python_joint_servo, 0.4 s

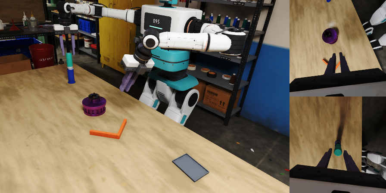R joints 95 62 -88 87 -88 96 129, 493 -390 956, 0 1 -100, -97 23 0, 49. L joints 94 57 -94 102 -75 66 -56, 494 180 941, 13 -42 -90, -98 11 -19, 15. Torso joints 341. Base. Camera 1010 854 1337, -61 -64 -46, -74 67 6
right.servo_j([1.657, 1.075, -1.536, 1.521, -1.528, 1.674, 2.255])
right.gripper.move(0.049)
left.servo_j([1.644, 0.990, -1.642, 1.788, -1.311, 1.153, -0.974])
left.gripper.move(0.015)
torso.move(0.341)
base.move(0.000, 0.000, 0.000)

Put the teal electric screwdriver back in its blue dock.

right.servo_j([1.799, 1.043, -1.597, 1.475, -1.465, 1.750, 2.247])
right.gripper.move(0.051)
left.servo_j([1.685, 0.988, -1.673, 1.787, -1.288, 1.152, -0.975])
torso.move(0.334)
